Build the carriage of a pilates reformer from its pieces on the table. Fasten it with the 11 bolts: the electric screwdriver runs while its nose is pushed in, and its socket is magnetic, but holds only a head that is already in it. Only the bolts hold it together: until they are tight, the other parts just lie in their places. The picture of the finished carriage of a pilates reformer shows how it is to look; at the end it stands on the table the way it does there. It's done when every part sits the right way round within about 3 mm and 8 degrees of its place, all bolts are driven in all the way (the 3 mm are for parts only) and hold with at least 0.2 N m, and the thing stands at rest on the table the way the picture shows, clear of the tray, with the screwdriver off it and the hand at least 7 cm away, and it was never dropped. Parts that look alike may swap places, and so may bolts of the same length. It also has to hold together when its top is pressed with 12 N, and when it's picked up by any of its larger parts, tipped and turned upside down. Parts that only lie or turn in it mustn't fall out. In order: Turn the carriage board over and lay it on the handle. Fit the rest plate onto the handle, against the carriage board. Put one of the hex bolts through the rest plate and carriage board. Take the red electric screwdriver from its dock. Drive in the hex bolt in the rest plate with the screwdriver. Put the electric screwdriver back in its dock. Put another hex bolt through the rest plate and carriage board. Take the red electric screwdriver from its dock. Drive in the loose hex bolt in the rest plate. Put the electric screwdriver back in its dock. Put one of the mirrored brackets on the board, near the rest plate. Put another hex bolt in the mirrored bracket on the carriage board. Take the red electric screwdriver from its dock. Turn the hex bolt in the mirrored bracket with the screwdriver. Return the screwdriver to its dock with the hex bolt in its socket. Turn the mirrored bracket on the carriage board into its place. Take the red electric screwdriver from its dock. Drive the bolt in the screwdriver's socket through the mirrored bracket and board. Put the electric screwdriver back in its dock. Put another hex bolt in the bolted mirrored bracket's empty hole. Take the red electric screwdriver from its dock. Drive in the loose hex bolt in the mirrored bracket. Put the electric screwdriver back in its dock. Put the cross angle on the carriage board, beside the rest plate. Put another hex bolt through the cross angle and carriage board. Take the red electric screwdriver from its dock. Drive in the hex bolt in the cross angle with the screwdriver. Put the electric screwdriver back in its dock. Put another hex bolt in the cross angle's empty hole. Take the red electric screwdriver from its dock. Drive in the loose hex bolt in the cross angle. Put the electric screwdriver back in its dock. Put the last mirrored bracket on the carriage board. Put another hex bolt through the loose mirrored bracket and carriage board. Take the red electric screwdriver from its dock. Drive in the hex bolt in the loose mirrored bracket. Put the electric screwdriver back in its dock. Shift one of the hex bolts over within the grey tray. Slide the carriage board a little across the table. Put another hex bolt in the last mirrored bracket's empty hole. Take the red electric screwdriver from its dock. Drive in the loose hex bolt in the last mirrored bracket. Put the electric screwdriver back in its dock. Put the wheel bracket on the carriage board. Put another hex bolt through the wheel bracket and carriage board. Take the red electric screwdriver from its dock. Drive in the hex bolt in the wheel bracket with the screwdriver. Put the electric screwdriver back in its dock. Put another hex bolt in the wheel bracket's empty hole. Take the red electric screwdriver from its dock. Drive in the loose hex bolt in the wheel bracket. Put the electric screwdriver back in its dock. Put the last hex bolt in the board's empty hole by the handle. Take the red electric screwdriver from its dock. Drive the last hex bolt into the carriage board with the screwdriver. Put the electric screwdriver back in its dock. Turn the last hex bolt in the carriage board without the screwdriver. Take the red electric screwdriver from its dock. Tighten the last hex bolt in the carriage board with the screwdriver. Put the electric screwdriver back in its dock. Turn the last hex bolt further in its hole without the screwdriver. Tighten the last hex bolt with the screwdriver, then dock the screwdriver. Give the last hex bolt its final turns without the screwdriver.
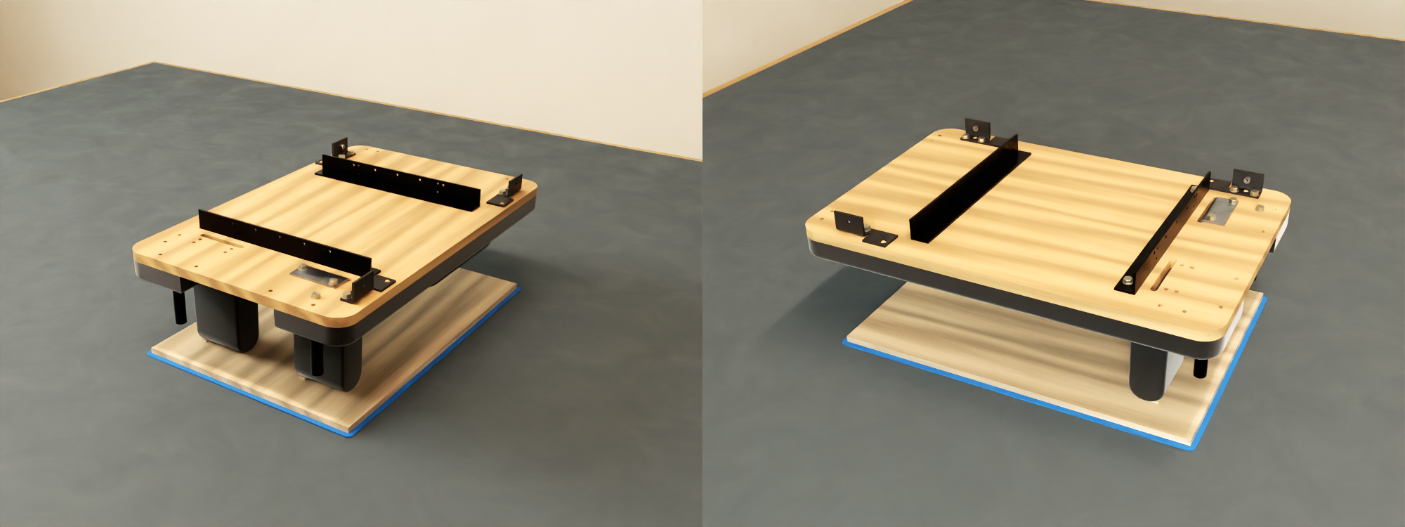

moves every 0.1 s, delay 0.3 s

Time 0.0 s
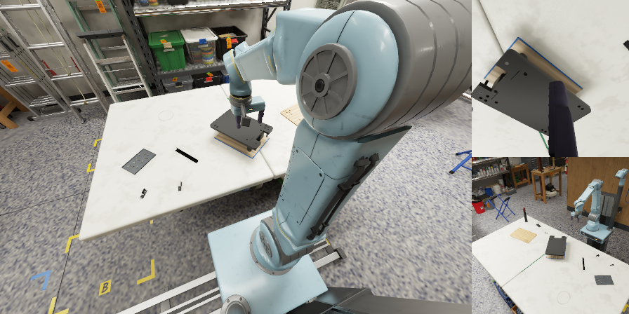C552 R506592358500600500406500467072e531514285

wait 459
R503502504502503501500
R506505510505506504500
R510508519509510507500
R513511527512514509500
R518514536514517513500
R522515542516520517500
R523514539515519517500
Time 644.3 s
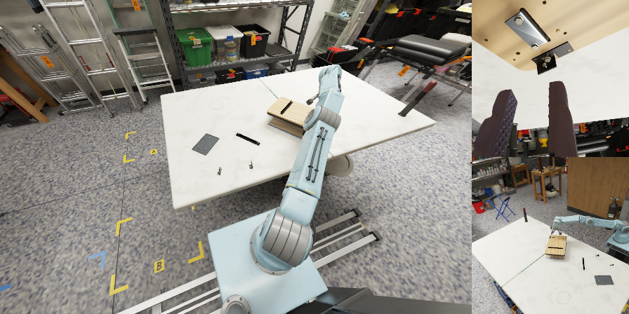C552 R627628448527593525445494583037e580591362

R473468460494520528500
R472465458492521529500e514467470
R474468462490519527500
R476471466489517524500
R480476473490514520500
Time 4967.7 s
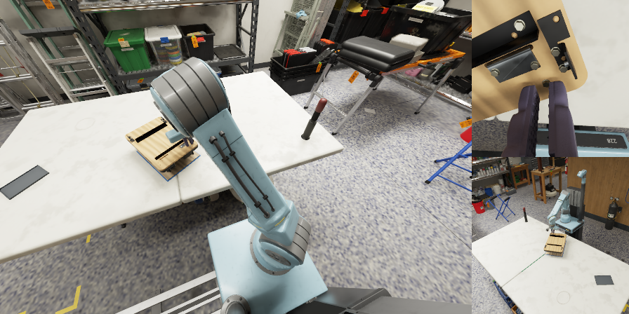C552 R452626370500600501579500562010e484534308

R499501501499464500500
R498500501499457500500
R498500501500455500500
R498500500500454500500
R498500499500455500500
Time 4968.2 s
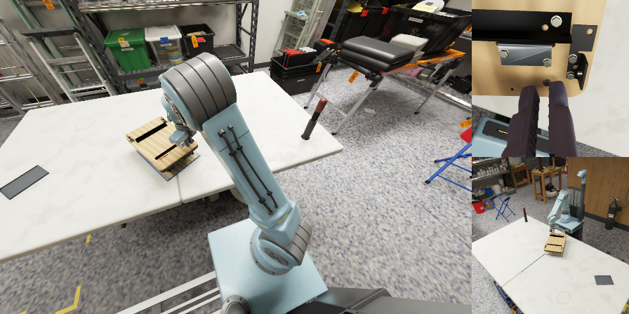C552 R451626370499600500538501593010e487533310

R498500500500455500500e512499510
R498500499500455500500
R499500499500455500500
R500500499500455500500
R500500499500454500500
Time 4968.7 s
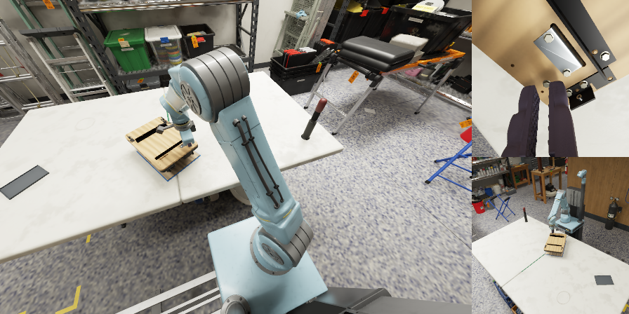C552 R450626370500600500453500588010e493533315

R499500499500454500500
R499500498500454500500
R500501498500455500500
R500500498500456500500
R500500499500460500500
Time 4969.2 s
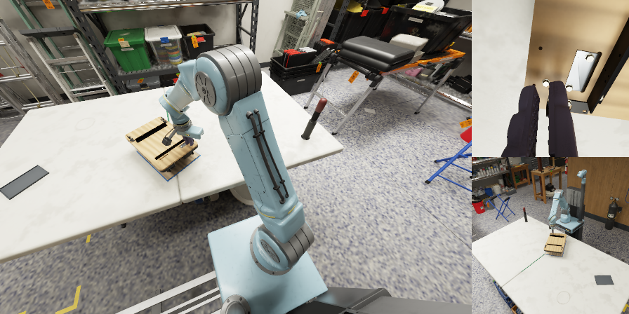C552 R450626370500600500402500520010e498532320

R501500499500466500500
R501500498500474500500
R501500499500483500500
R500500499500492500500
hold
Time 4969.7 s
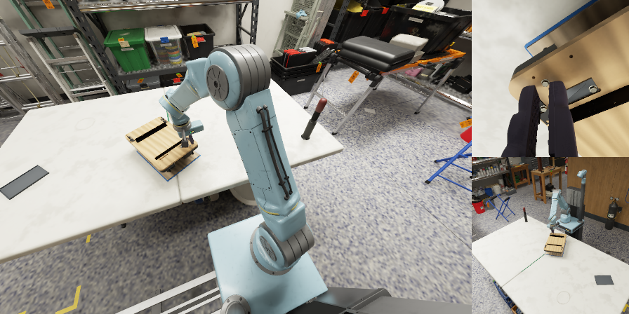C552 R450626369500600500414500449010e502533323

R500500500
R501500501500500500500
hold
R500500500
hold
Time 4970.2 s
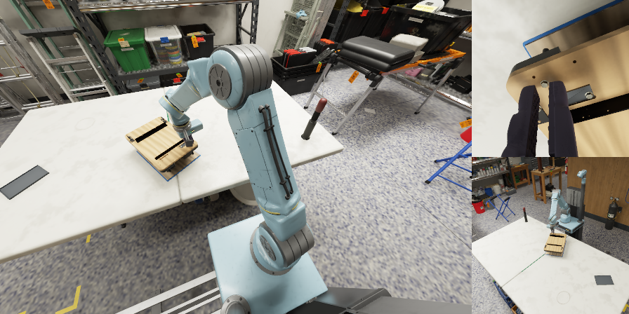C552 R450626368500600500420500440010e503533324

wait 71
R500501500500499500500
R500502501500497500500
R500502501500497500500
R500502501500498500500
R500502501500498500500
R500502501500498500500
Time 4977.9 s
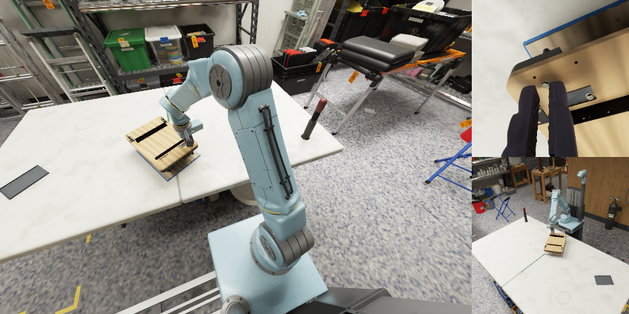C552 R451627369500600500422500438010e504533324

hold
hold
hold
hold
hold
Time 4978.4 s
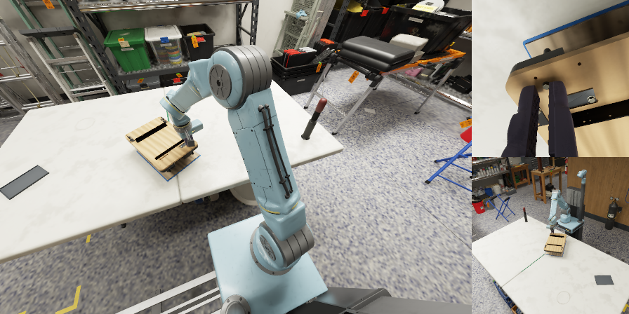C552 R451627369500600500424500435010e503533325

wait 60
R499500499
hold
hold
hold
hold
hold
hold
hold
hold
hold
hold
hold
hold
hold
hold
hold
hold
hold
hold
hold
hold
hold
hold
hold
hold
hold
hold
hold
hold
hold
hold
hold
hold
hold
hold
hold
hold
hold
hold
hold
hold
hold
R500501500
R500503500
R501504500e502504501
hold
R500500500
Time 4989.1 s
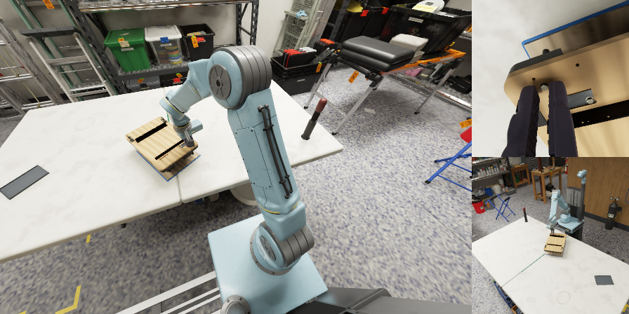C552 R450628369500600500424500435010e503533325

R499500500
hold
hold
hold
hold
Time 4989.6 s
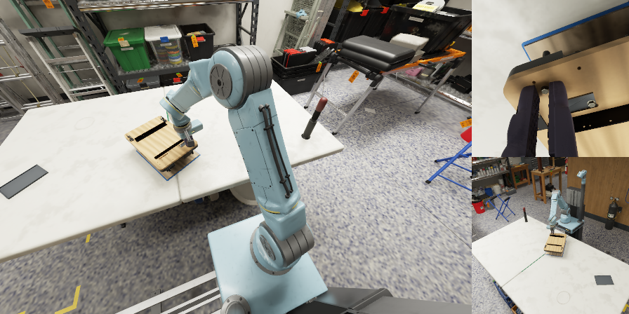C552 R450628369500600500424500435010e504533325

hold
hold
hold
hold
hold
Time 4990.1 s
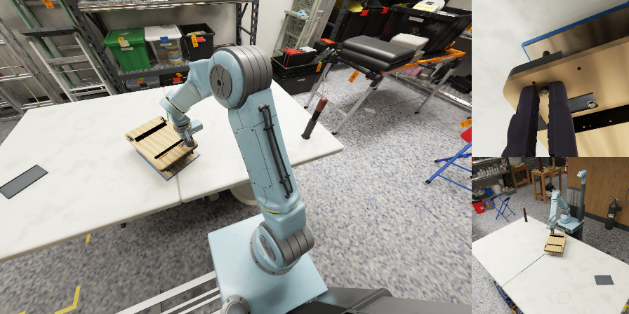C552 R450628369500600500424500435010e504533325

hold
hold
hold
hold
R501500501
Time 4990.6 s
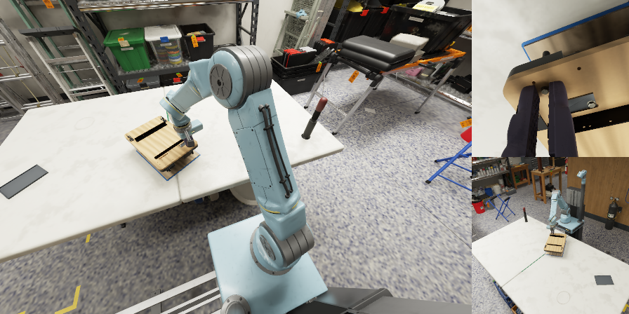C552 R450628369500600500424500435010e504533325

hold
hold
R500500500500500500490
hold
hold
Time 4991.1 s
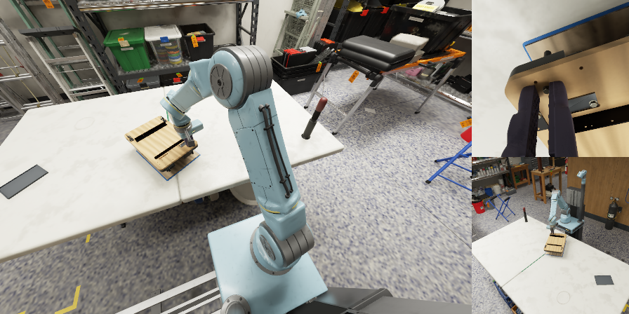C552 R451628369500600500424500435010e504533325

hold
hold
hold
hold
hold
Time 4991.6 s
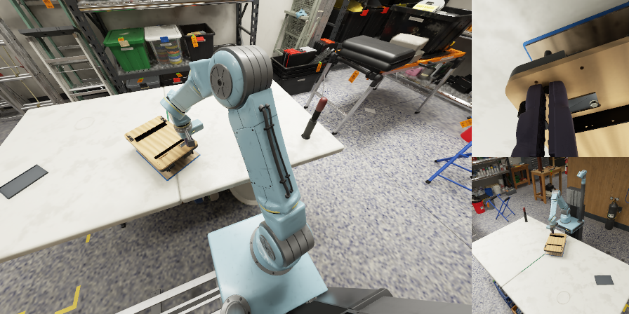C552 R451628369500600500424500435005e504533325

hold
hold
hold
hold
hold
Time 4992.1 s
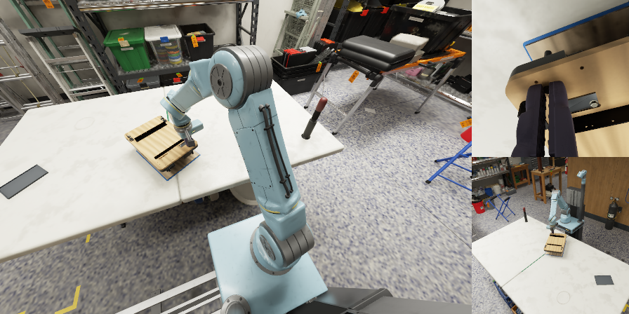C552 R451628369500600500424500435005e504533325

hold
hold
hold
hold
hold
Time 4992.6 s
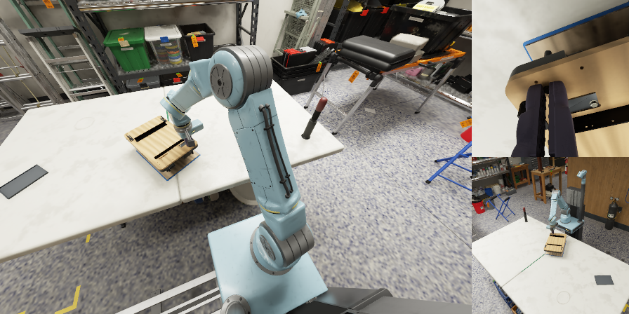C552 R451628369500600500424500435005e504533325

hold
hold
hold
hold
hold
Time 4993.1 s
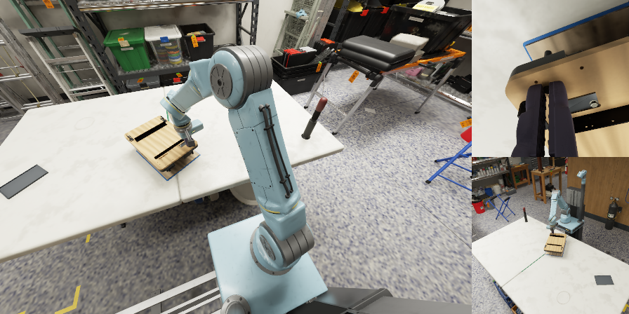C552 R451628369500600500424500435005e504533325

hold
hold
hold
R500501500500503500500
R500501500500510500500
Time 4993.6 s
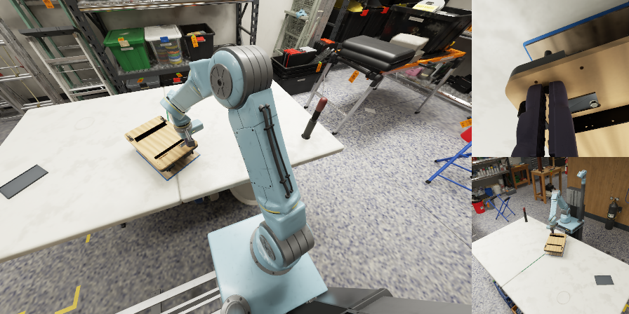C552 R451628369500600500424500435005e504533325

R500502500500516500500
R500502500500518500500
R500503500500518500500
R500503500500518500500
R500504500499519500500
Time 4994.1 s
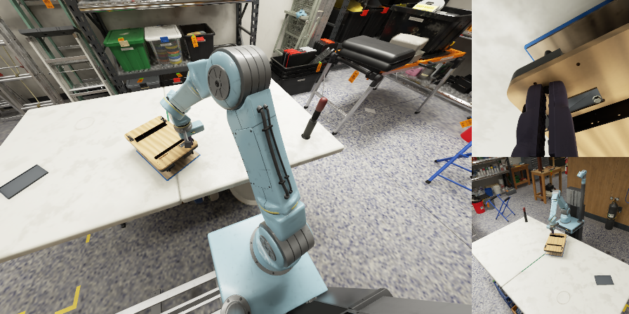C552 R451628369500600500414500449005e503533325

R500504500500519500500
R500504500500518500500
R500504501500518500500
R500503501499519500500
R500503501500518500500
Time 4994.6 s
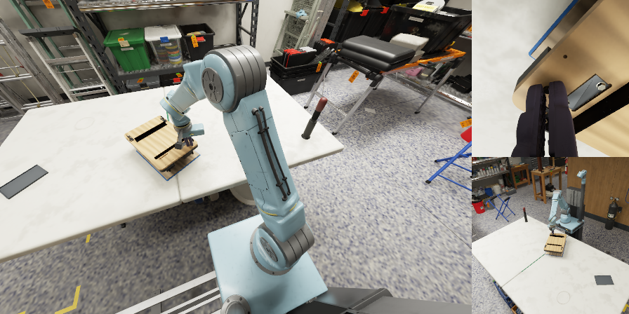C552 R451628369500600501402500482005e500533323

R500504501500518500500
R500504501500518500500
R500504501500516500500
hold
R500504500500502501500
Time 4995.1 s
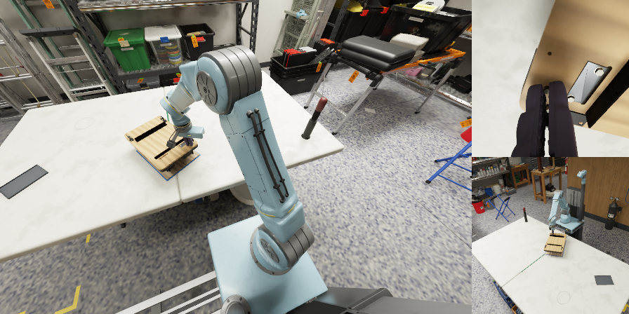C552 R450628370500600500401500516005e498533321

hold
R500504500500500500500
hold
hold
hold
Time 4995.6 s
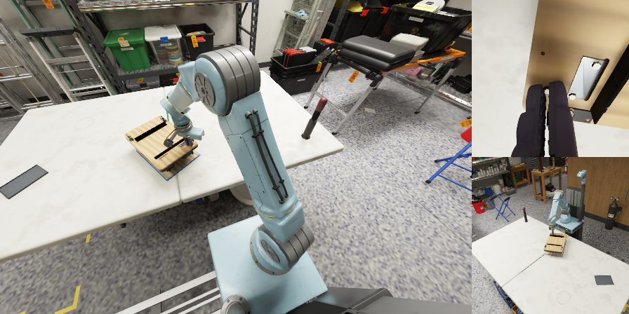C552 R450628370500600500404500527005e498533320

hold
hold
hold
hold
hold
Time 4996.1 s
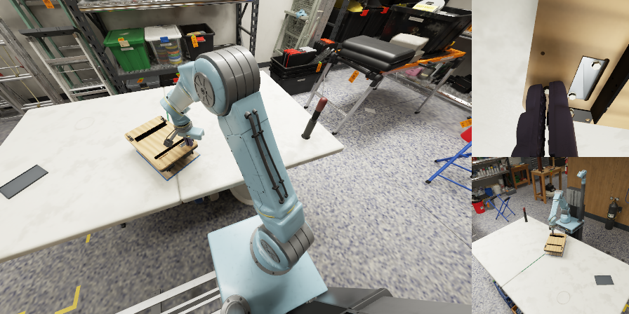C552 R450628370500600500404500527005e497533320

hold
hold
hold
hold
hold
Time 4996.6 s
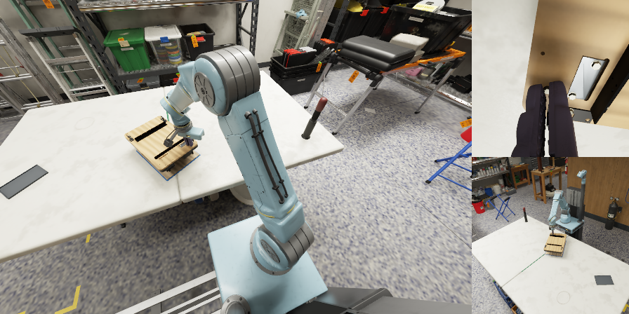C552 R450628370500600500404500527005e497533320

hold
hold
hold
hold
hold
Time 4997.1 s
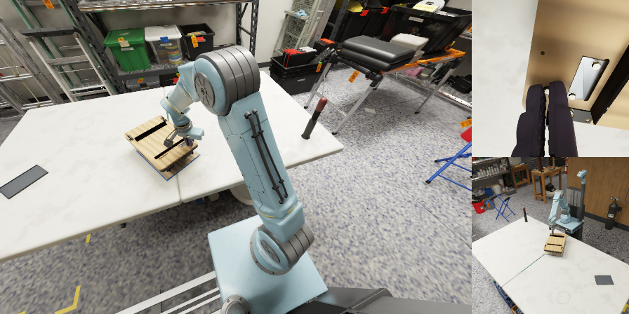C552 R450628370500600500404500527005e497533320

hold
hold
hold
hold
hold
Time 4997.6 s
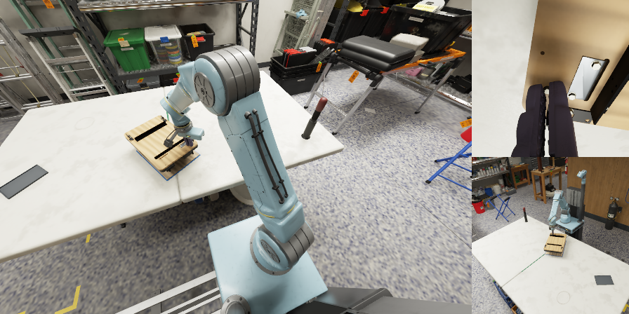C552 R450628370500600500404500527005e497533320

hold
hold
hold
hold
hold
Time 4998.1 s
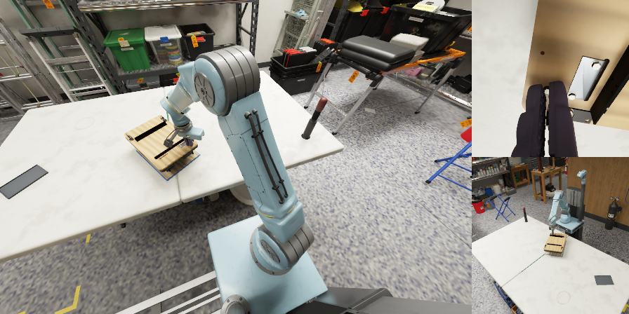C552 R450628370500600500404500527005e497533320

hold
hold
hold
hold
hold
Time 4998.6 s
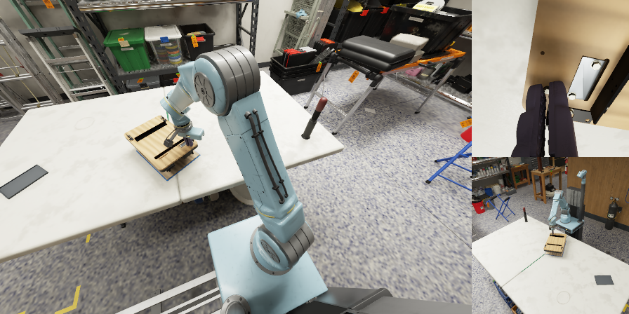C552 R450628370500600500404500527005e497533320

hold
hold
R500503501500506500500
R499504501500513500500
R499504501500517500500
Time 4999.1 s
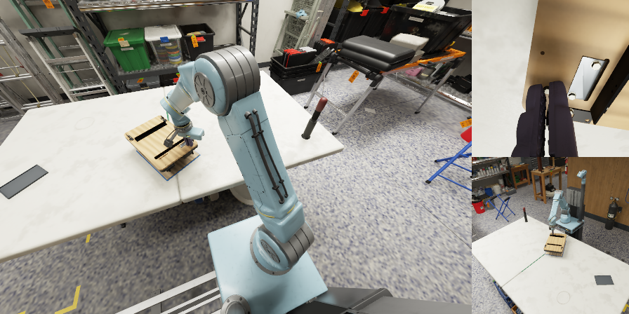C552 R450628370500600500404500527005e497533320

R499505501500518500500
R500505502500518500500
R499505502500519500500
R499505502500519501500
R500505502501518501500
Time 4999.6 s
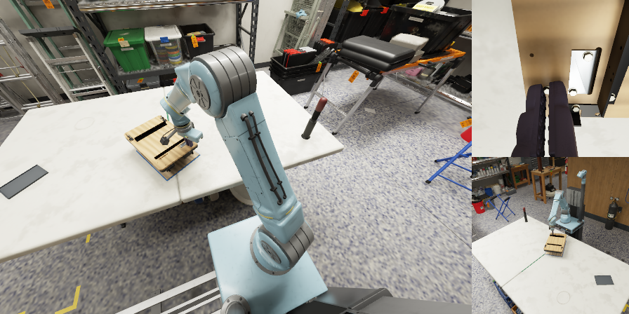C552 R450628370500600500414500551005e496533319

R500505501501518500500
R499504501500518500500
R499504501500518500500
R499505501500519500500
R500505501500519500500
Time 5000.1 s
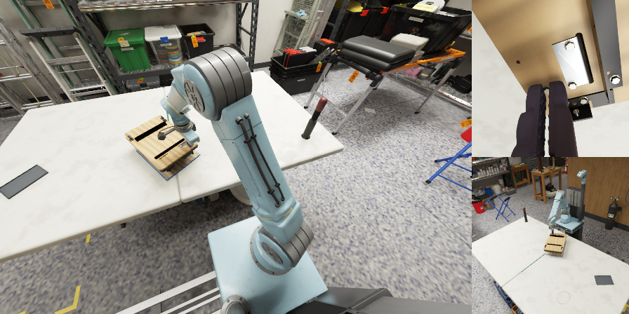C552 R451628370500600500437500578005e494533317

R500506501500518500500
R500506501500518500500
R500506501500518500500
R500505501501518500500e497502499
R500506501501519500500
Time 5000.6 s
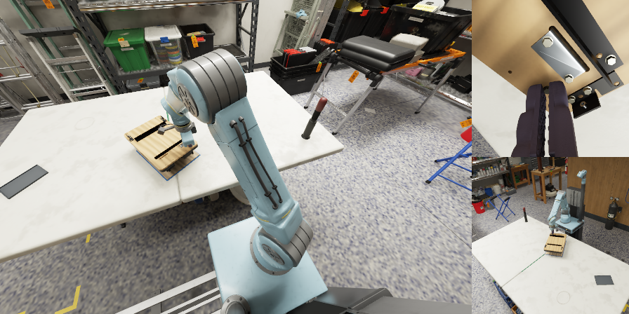C552 R451628370500600499467500595005e491533315

R500506501500519500500
R500505500500518500500
R500506501500518500500
R500505501500518500500
R500505501500519500500
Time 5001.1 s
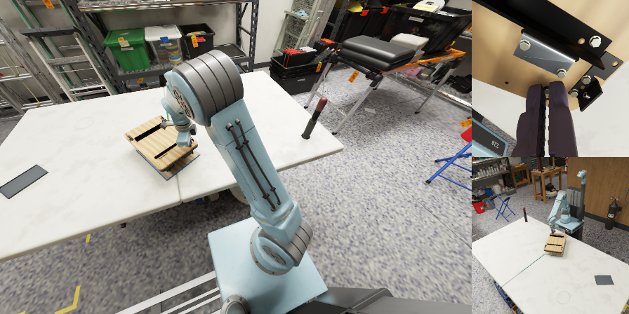C552 R451628370499600500502500600005e490533314

R500505501500519500500
R500505501500513499500
hold
R500506501500502500500
hold
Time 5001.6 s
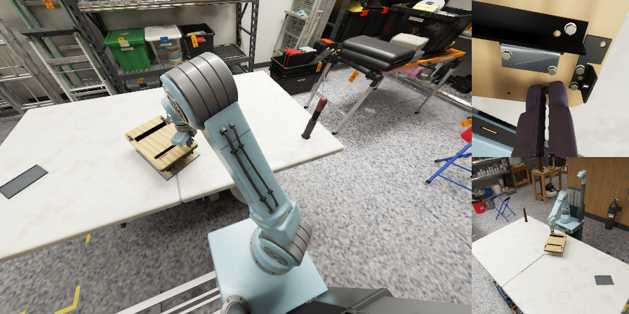C552 R451628370499600500534500594005e487534312

hold
hold
hold
hold
hold
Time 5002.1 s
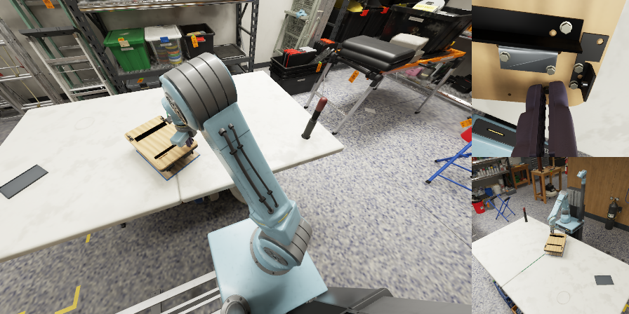C552 R451628370499600500537500593005e487534311

hold
hold
hold
hold
hold
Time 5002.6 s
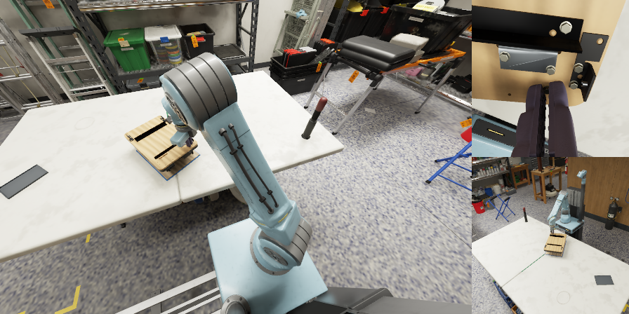C552 R451628370499600500537501593005e487534311

hold
hold
hold
hold
hold
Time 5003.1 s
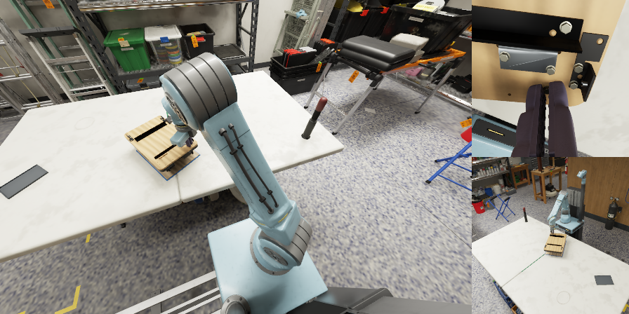C552 R451628370499600500537501593005e487534311

hold
hold
hold
hold
hold
